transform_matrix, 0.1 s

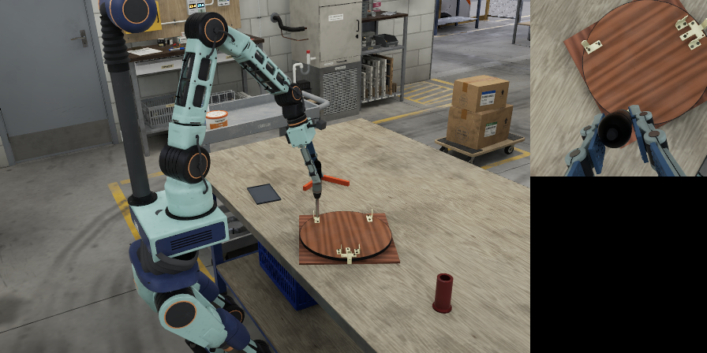R 471 29 944, 22 -21 -95, -70 -71 -1, 30. Base. Camera -314 -1274 1635, 38 83 -41, 90 -44 -6
matrix: 0.675 -0.704 0.221 0.471 -0.673 -0.710 -0.208 0.029 0.303 -0.008 -0.953 0.944; gripper: 0.030
base: 0.000 0.000 0.000

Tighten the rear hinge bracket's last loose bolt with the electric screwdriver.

matrix: 0.674 -0.704 0.222 0.471 -0.674 -0.710 -0.205 0.028 0.302 -0.011 -0.953 0.938; gripper: 0.015
